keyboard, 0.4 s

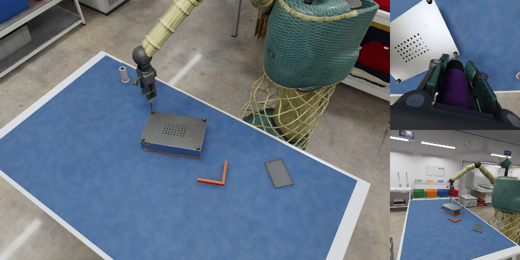R -236 1125 1053, 0 100 -2, -59 2 81, 35. Base. Camera 2132, -1 81 59, 100 1 0

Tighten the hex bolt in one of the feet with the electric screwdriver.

> f2 s1 x10
